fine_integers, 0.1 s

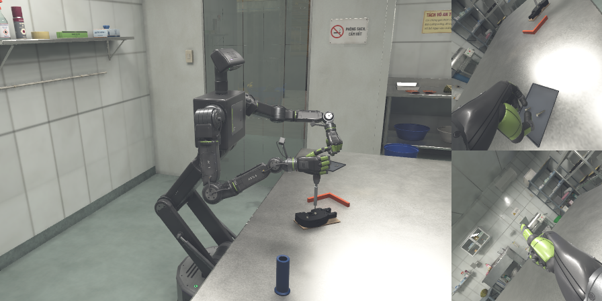R 561 -170 258, 72 70 5, 69 -72 11, 0, tips 66 94 80, 22 41 73, 5 40 72, -11 38 71, -28 43 72. L 506 461 63, -2 5 -100, -50 86 5, 3, tips 17 -34 107, 18 -60 108, 6 -43 74, -10 -40 66, -21 -39 60. Base. Camera 695 -1679 749, -35 89 -30, 93 36 -2
56052,-17035,25805,-17095,-8066,-18809,0,6595,9430,7988,2170,4118,7266,480,4023,7218,-1119,3801,7082,-2836,4261,7188,50642,46089,6331,8161,-30209,-795,338,1739,-3351,10660,1803,-6049,10776,622,-4329,7386,-992,-4003,6603,-2149,-3868,5970,0,0,0

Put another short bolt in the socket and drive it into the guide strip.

55983,-17163,25604,-17138,-8090,-18781,0,6399,9537,7994,2187,4154,6949,488,4177,6737,-1122,3899,6680,-2837,4248,7060,50619,46069,6366,8161,-30210,-802,344,1732,-3359,10660,1837,-6065,10733,610,-4369,7361,-1001,-4042,6596,-2125,-3861,5973,-1,5,2
